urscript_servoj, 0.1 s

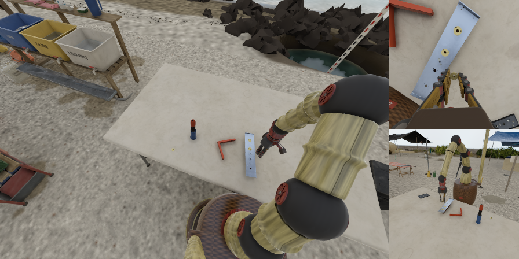R joints 18 20 28 108 -7 26 -46, 471 -156 91, -6 -3 -100, 56 -83 -1, 21. Torso joints 234. Base. Camera 46 200 952, 52 8 -85, 16 -99 0
servoj([0.3097, 0.3540, 0.4941, 1.8802, -0.1139, 0.4613, -0.8087])
rq_move(214)
set_torso([0.234])
set_base([0.000, 0.000, 0.0000])

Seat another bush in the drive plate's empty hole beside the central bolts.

servoj([0.2972, 0.3473, 0.4927, 1.8917, -0.1205, 0.4633, -0.9470])
rq_move(221)
